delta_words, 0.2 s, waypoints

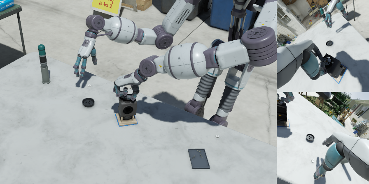R -227 993 1534, 1 100 0, -49 0 -87, 119, tips 21 -14 152, 34 125 155, 9 130 155. L -12 972 1247, 0 100 0, 97 0 -25, 1, tips 24 -43 134, 27 -72 135, 9 -56 79. Base. Camera 1112, 3 60 80, 100 -5 0

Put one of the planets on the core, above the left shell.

R left 1 tipaway 0t500500500i500505498m500500500 L down 5 away 1 tipaway 0 close 1t500495498i501505498m500500500 B500500500
